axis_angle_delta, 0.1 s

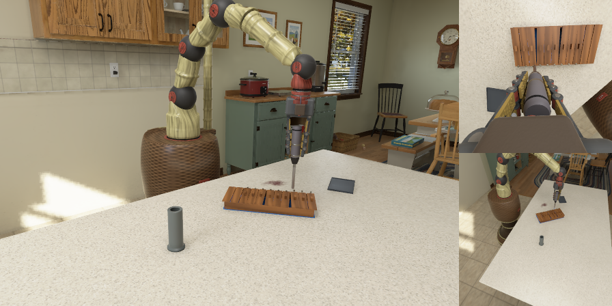R 650 66 191, -3 1 -100, -78 -63 2, 32. Base. Camera 1313 -823 474, -72 63 -27, 66 76 2

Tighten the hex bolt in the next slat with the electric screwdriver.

position: -0.1 -0.3 0.1; gripper: 0.0
